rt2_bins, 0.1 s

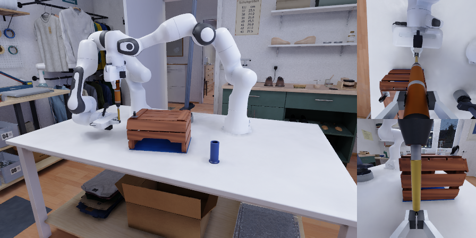R 419 -269 93, -17 98 -4, 98 17 0, 2. L 416 -258 303, 1 -3 -100, -97 -23 -1, 31. Camera 1372 523 468, -88 -38 -29, -39 92 -1

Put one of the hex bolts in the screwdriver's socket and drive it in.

0 128 128 128 128 128 128 244 128 128 127 128 128 128 255
